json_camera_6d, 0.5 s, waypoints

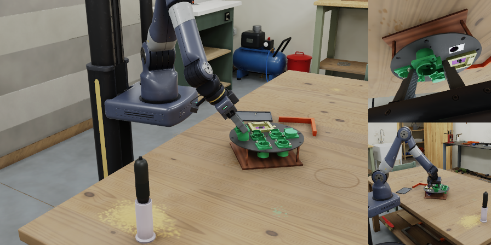R 181 9 1410, 62 70 36, -11 -38 92, 48. Base. Camera 652, -2 -93 -38
{"arm": {"position": [0.181, 0.009, 1.410], "rotation": [-0.777, 0.609, 0.158, -0.108, -0.376, 0.920], "gripper": 0.048}, "base": [0.000, 0.000, 0.000]}

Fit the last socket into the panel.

{"arm": {"position": [0.187, 0.012, 1.412], "rotation": [-0.852, 0.512, 0.108, -0.109, -0.375, 0.921], "gripper": 0.039}, "base": [0.000, 0.000, 0.000]}
